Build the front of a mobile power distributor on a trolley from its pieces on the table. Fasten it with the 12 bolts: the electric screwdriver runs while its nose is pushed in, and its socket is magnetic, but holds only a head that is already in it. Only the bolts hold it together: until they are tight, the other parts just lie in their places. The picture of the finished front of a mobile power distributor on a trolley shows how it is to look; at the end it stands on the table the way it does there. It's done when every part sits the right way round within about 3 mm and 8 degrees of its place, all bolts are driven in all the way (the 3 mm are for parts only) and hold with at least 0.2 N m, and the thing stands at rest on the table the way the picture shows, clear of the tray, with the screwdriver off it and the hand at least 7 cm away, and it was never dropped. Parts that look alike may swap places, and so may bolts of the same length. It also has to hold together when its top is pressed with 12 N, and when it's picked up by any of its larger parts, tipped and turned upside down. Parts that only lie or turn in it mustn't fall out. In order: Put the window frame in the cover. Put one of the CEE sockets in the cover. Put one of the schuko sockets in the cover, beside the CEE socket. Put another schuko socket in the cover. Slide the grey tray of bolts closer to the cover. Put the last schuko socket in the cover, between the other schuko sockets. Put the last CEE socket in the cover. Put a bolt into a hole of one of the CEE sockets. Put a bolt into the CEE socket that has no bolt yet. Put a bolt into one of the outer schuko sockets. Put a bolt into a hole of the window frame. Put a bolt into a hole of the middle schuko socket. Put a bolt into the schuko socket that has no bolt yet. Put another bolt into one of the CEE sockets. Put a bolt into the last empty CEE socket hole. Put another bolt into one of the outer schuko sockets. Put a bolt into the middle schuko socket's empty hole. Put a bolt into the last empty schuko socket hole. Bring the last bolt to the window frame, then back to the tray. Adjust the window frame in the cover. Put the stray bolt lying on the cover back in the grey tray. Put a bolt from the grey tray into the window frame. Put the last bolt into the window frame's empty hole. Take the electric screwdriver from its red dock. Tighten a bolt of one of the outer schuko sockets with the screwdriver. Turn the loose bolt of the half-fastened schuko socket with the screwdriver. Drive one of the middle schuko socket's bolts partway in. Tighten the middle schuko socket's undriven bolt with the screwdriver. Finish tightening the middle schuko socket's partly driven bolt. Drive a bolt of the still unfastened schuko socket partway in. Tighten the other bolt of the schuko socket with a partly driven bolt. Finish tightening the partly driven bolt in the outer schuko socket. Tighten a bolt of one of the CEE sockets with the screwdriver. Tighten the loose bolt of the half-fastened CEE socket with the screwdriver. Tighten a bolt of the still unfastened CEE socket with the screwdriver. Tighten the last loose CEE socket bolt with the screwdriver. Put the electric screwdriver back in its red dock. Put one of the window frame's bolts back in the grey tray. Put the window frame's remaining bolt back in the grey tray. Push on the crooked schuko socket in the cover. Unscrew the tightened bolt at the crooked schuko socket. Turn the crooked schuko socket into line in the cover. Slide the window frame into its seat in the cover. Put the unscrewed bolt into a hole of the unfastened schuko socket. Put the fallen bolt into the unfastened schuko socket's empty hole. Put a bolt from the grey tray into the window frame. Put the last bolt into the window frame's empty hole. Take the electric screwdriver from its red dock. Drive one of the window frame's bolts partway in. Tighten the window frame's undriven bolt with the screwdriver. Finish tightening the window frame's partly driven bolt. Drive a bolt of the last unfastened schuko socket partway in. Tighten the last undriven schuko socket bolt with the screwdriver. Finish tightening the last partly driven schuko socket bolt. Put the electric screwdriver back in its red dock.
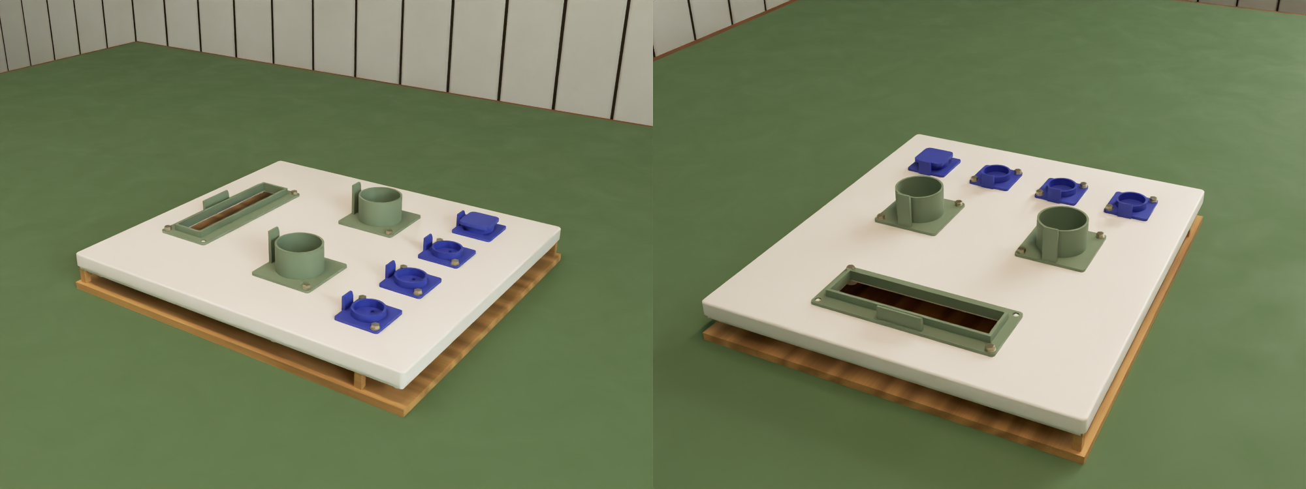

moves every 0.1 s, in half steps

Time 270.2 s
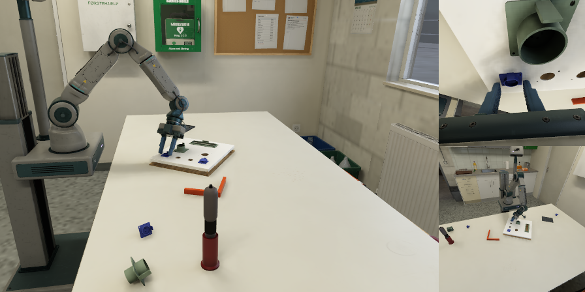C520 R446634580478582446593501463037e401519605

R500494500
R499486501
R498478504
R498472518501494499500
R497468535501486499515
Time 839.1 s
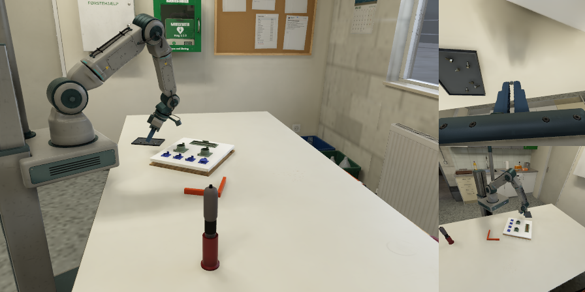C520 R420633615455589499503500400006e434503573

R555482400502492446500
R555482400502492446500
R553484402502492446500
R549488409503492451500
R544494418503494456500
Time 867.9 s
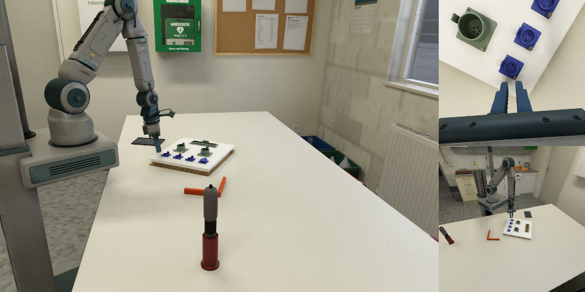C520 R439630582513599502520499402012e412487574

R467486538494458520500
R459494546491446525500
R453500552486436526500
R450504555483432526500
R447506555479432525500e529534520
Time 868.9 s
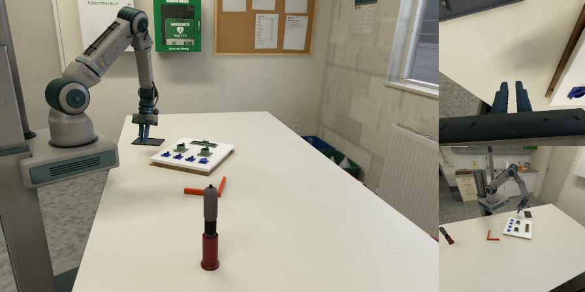C520 R414631609493592461598498479012e419500583

R460506551469432504500
R463506551467432500500
R462506554468432494500
R462502557469432490500
R464500558471430486500
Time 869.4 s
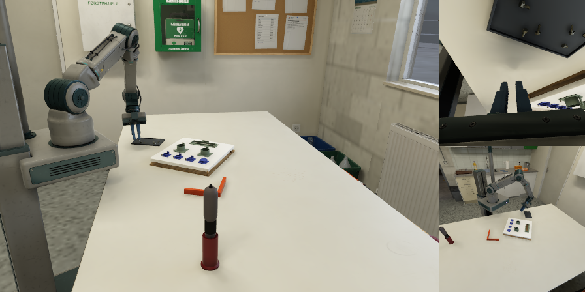C520 R404632623527577442592498540012e405515603

R464498561472430485500
R464500564474432481500
R465500568478432476500
R463502569481432474500
R463504569484434474500
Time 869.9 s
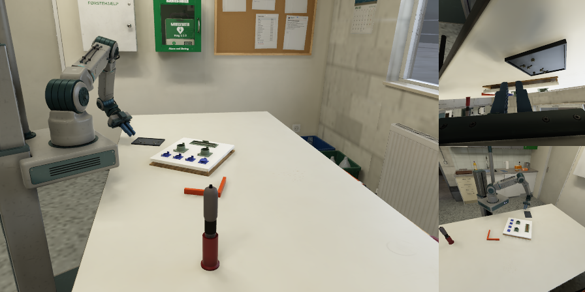C520 R395632640572555458551498586012e380528615

R468508562487442477500e424544515
R475512550491452481500
R485514533496468487500
R492512518498482491500
R498508507500492497500
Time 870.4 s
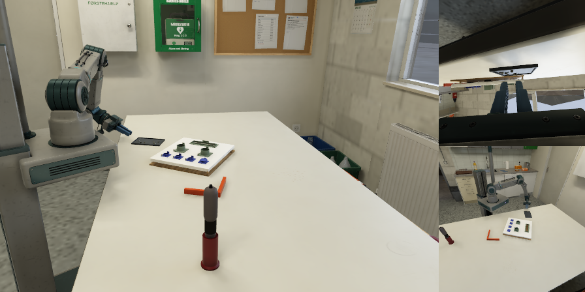C520 R390635649588543480523499597012e365537618

R501504501
R501500499500498500500
R500500500
hold
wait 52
R501500499
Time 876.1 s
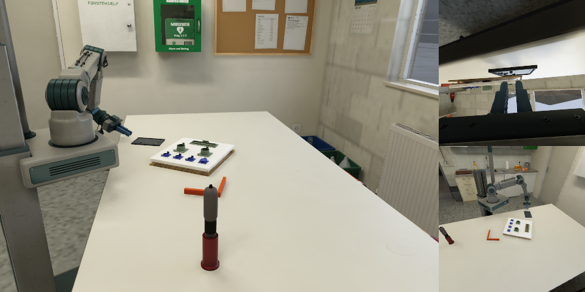C520 R390636650588543481521500598012e365537618

R509504498
R517508495
R531514493
R540518490
R541518489
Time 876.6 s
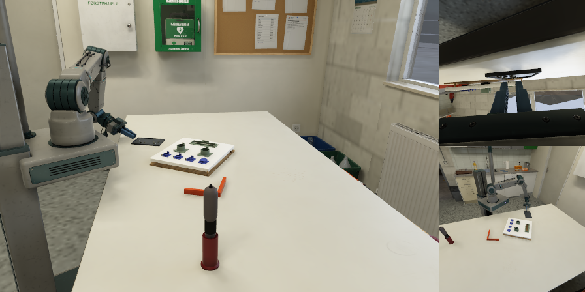C520 R396639648588543481521499598012e368538618

R536514492
R527512494
R517510495
R510508496
R507504499
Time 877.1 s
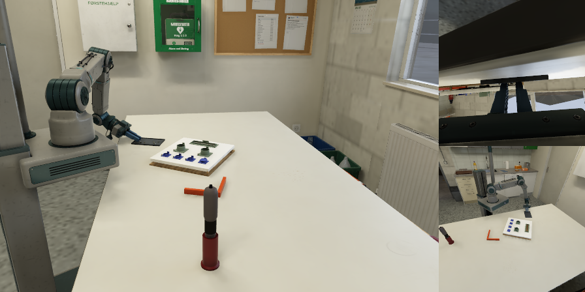C520 R402642647588543481521500598012e371539618

hold
hold
R500500500
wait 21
R500500500500500500488
hold
hold
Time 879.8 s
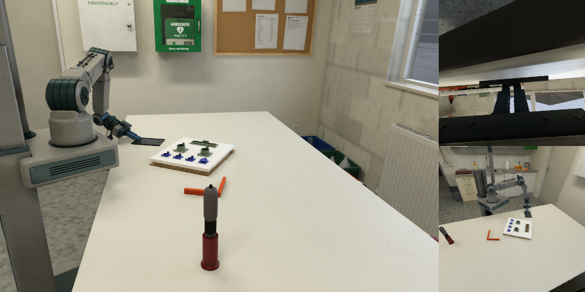C520 R402642647588543481521500598006e371539618

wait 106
R500496500
R500492500
R503484497
R509474495498502504500
R520466487493506510500
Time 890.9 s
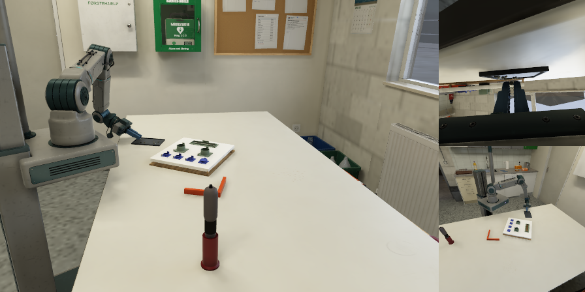C520 R403638646587544480522501598006e372536618

R535460476488510517500
R552458465483514526500
R564454454479520536500
R571458448476522544500e616438455
R574464445478522550500
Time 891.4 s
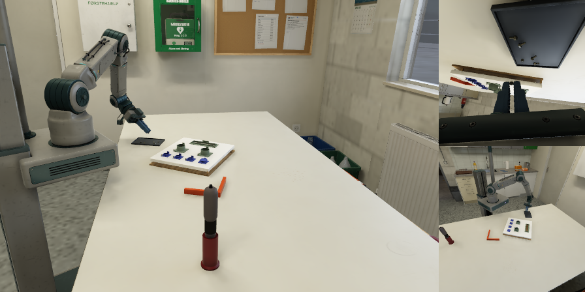C520 R416628637570560462531522592006e392520610

R576472446485520555500
R574478445492518559500
R573482443499516561500
R573486443507516561500
R573486446518514557500
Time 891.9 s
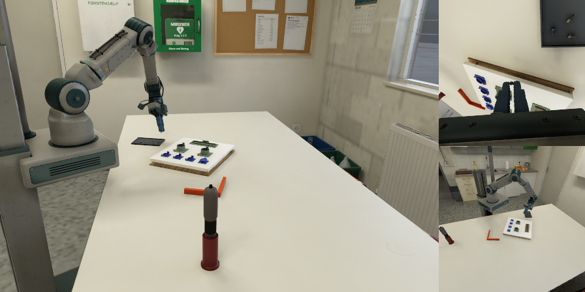C520 R437622621520585452526543587006e423509590

R573486449526512555500
R574488451533508548500
R577492451538508541500
R580502451541506530500e574502371
R581514452542506521500
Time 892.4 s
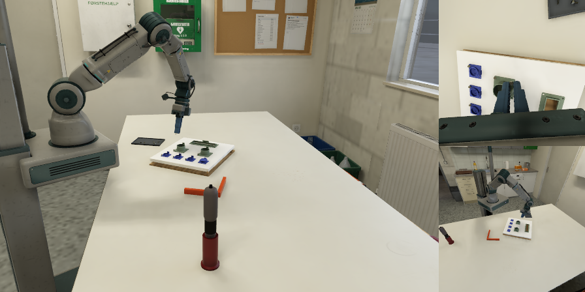C520 R457620609484597482519521596006e445506558

R575528455539504513500
R565536462534504507500
R545540472524504502500
R529540481514502501500
R514536492507500499500
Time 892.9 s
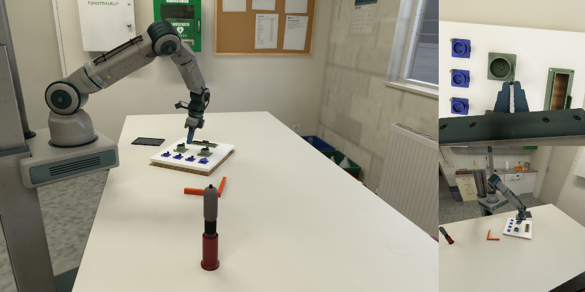C520 R470629601479598504521500598006e456513538

R504526499503500500500
R500514500
hold
hold
R500500500
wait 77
R500502500
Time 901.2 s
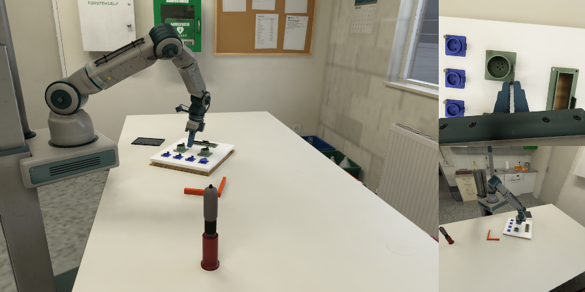C520 R470632601479598505521500598006e457515538

R499506501500500497500
R497508503499500496500
R497508503
R499506501
R499506499
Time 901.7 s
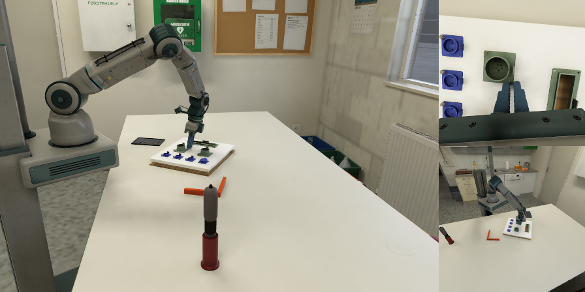C520 R469634601481598504521500598006e457515540

R499504499
R499504499
hold
hold
hold
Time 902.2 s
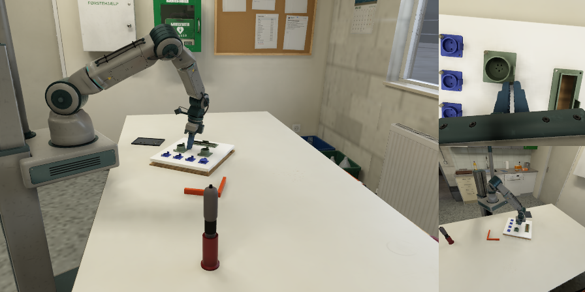C520 R469634601481598504521500598006e457516540

hold
hold
R500502500
R500504500
hold
